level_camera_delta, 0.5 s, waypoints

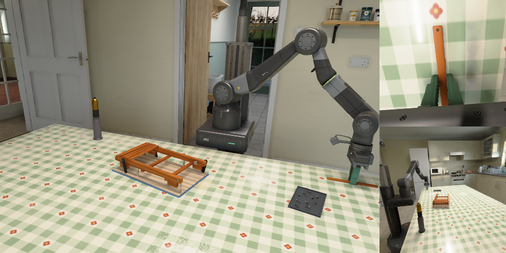R 623 492 905, 0 100 0, 32 0 95, 13. Base. Camera 504, 1 31 95, 100 -3 0

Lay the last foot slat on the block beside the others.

R485467502499503500497 B500500500
